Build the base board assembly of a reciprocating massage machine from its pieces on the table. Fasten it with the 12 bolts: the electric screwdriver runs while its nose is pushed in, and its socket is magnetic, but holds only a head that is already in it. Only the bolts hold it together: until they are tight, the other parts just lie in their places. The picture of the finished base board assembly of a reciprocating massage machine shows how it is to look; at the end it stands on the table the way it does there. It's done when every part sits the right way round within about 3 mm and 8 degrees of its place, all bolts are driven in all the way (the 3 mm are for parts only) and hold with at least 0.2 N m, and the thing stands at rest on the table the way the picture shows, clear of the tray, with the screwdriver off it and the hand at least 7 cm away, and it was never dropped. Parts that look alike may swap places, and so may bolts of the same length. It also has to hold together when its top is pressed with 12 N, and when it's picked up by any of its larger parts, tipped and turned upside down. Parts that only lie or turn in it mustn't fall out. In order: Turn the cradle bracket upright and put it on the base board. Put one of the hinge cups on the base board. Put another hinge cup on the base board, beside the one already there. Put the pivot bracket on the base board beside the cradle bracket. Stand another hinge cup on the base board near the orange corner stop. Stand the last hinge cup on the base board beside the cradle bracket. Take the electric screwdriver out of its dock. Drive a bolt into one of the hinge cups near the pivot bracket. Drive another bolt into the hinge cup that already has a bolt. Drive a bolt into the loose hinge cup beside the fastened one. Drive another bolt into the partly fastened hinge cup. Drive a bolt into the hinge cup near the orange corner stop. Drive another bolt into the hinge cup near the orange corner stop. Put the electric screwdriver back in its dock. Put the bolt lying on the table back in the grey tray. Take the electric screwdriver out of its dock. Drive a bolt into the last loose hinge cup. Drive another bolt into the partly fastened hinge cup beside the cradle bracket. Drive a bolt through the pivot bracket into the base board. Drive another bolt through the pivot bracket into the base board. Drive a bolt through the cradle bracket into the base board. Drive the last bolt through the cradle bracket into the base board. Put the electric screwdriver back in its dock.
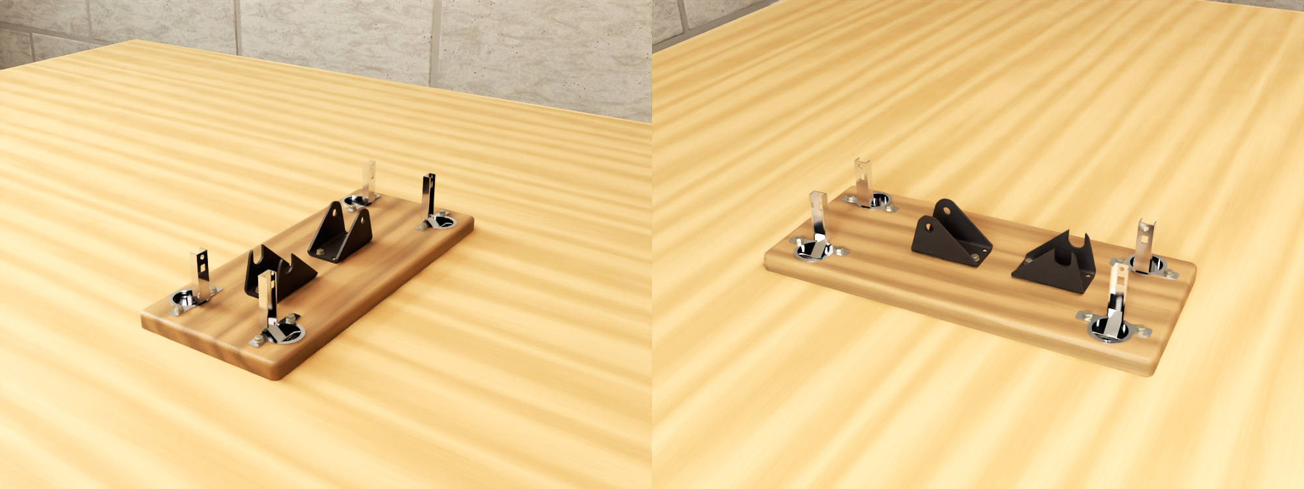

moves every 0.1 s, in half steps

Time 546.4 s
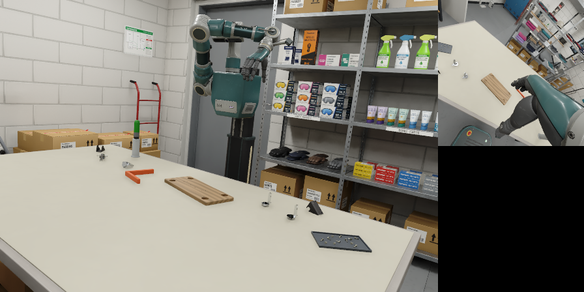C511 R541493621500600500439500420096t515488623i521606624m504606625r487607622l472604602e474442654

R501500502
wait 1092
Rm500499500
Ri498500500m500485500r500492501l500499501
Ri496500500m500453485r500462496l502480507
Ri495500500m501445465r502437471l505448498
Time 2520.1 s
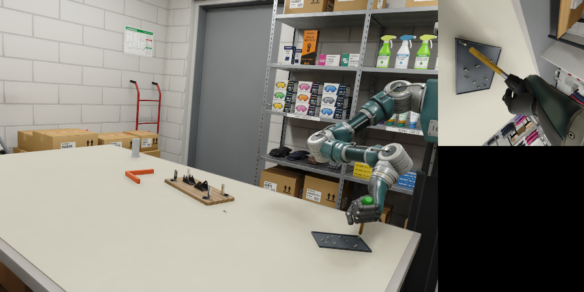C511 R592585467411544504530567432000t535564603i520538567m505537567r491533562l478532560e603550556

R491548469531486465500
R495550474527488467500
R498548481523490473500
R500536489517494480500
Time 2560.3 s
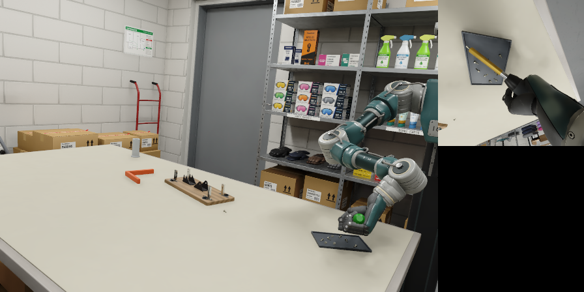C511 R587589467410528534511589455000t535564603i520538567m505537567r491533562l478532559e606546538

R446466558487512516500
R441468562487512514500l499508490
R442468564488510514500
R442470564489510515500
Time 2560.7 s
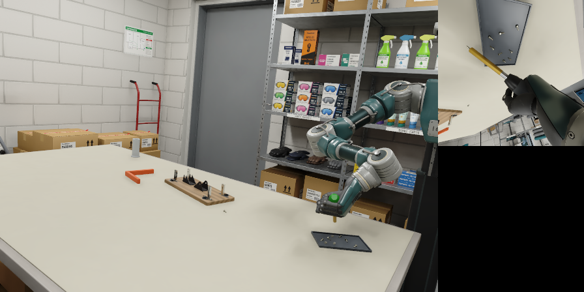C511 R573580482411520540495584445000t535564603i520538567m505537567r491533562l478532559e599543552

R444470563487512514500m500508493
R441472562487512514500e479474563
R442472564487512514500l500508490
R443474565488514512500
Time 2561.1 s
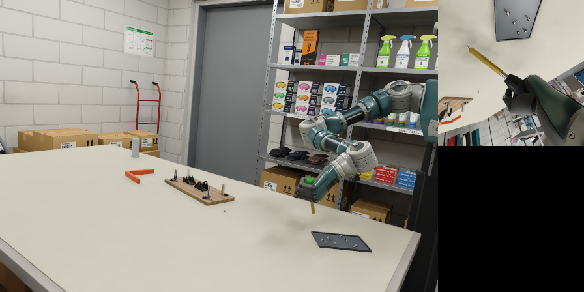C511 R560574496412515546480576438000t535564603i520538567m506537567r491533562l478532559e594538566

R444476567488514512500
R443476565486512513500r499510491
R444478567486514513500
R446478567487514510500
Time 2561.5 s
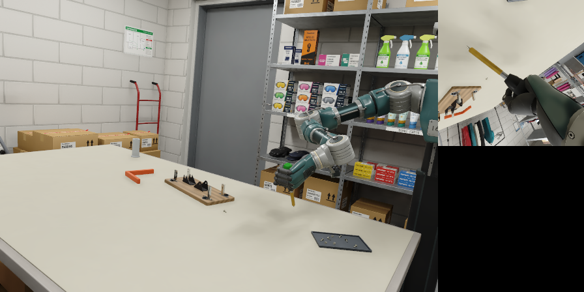C511 R547569511416512554467567434000t535564603i520538567m506537567r491533562l478532559e593533580

R446478567487514510500
R446478567485514511500
R446480568487514510500
R446482568486514508500l500508489e502464545
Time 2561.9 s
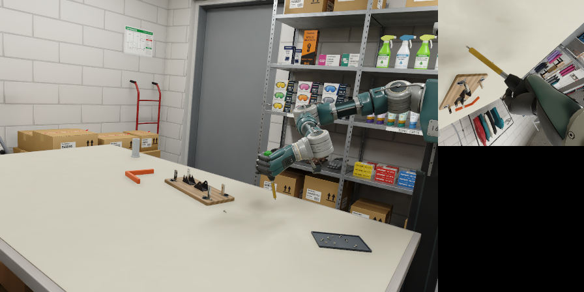C511 R534565526422511561455557432000t535564603i520538567m506537567r491533562l478532559e593527591

R446482568484516509500r499510492
R446482568484516509500
R447484570485514506500
R445484571485516506500
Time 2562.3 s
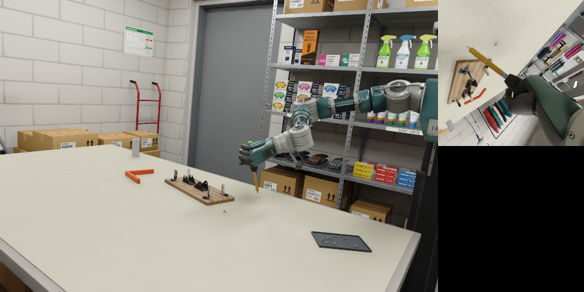C511 R523563539428513568445547432000t535564603i520538567m506537567r491533562l478532559e594520599

R444486574485516506500
R441486577483516507500l501509490
R440486580482518508500
R440486580481518506500
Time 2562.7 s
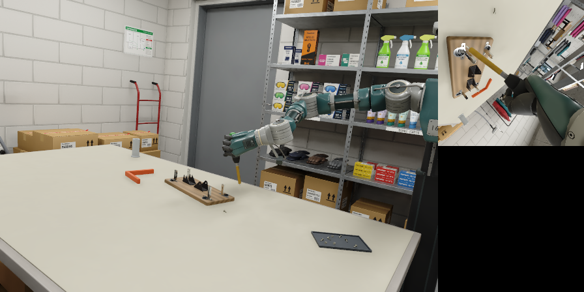C511 R509560558437519576432535435000t535564603i520538567m506537567r491533562l479532559e595515605

R445492575484518503500
R450498567484516504500l500508490
R466512549486514504500m499507493
R487530531490510502500
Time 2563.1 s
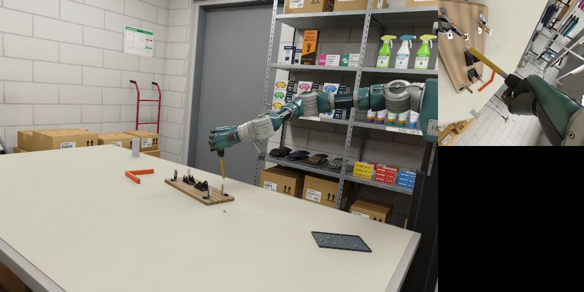C511 R498561573447526581423525441000t535564603i520538567m506537567r491533562l479532559e595514606

R501542517492506501500
R505546511494504501500l499508490
R507540506496504500500r498510492
R506528504
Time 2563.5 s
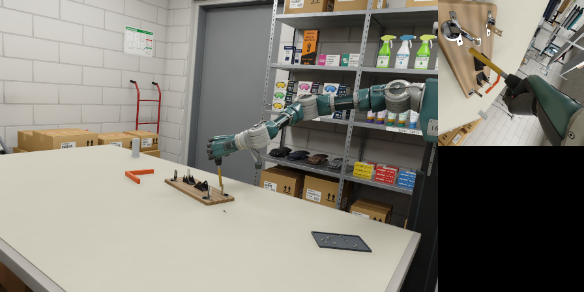C511 R498571576450529582421523443000t535564603i520538567m505537567r491533562l478532559e595518604

R505512502498502501500
R505502502
R504498500497500499500m500508493
hold
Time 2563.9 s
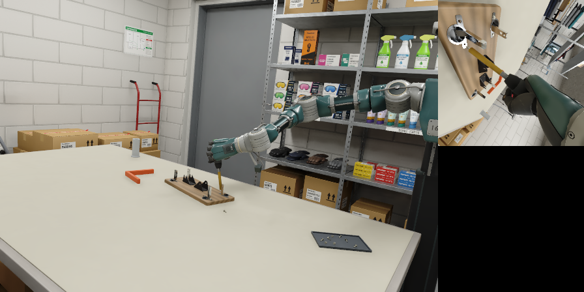C511 R498573576451530582420522444000t535564603i520538567m505537567r490533562l478532559e596519604

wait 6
Rm500508494
hold
hold
Rr499510492
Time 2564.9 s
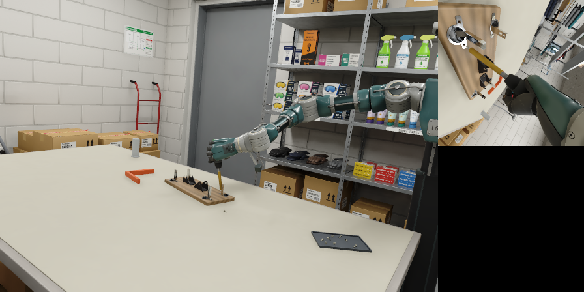C511 R498573576451530582420522444000t535564603i520538567m506537567r490533562l478532559e596519604

hold
hold
hold
hold
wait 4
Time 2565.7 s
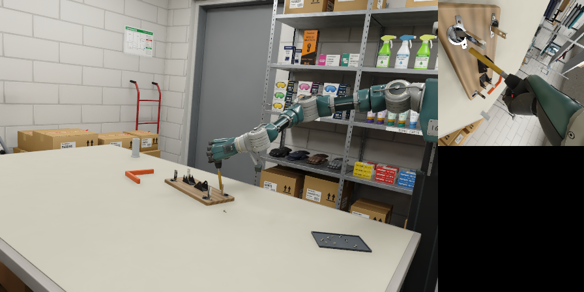C511 R498573576451530582420522444000t535564603i520538567m506537567r491533562l478532559e596519604

hold
hold
Rm499507493
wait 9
Ri501509490r499511493
Rm500508494
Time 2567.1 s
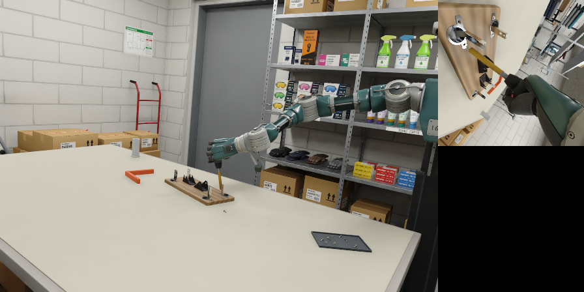C511 R498573576451530582420522444000t535564603i520538567m505537567r491533562l478532559e596519604

Rl500509490
Rr499510492
hold
Rl500508490
Rm500507493
hold
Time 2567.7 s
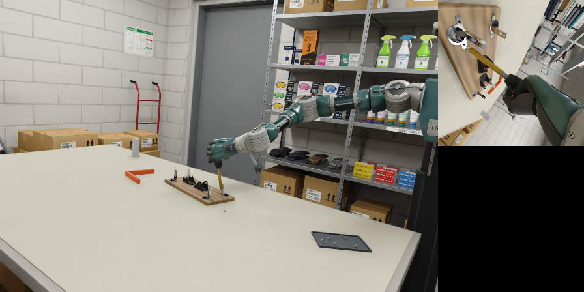C511 R498573576451530582420522444000t535564603i520538567m506537567r491534563l478532559e596519604

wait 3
Ri500508489
hold
hold
Rr498510491
hold
hold
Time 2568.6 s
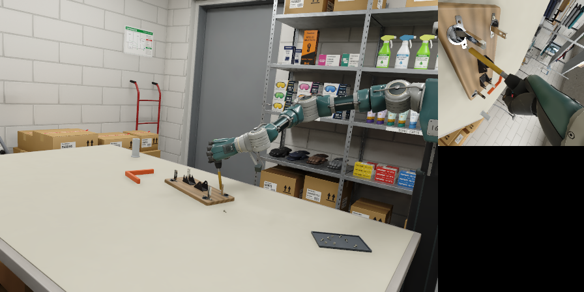C511 R498573576451530582420522444000t535564603i520538567m506537567r490533562l478532559e596519604

hold
hold
hold
hold
Ri501508489
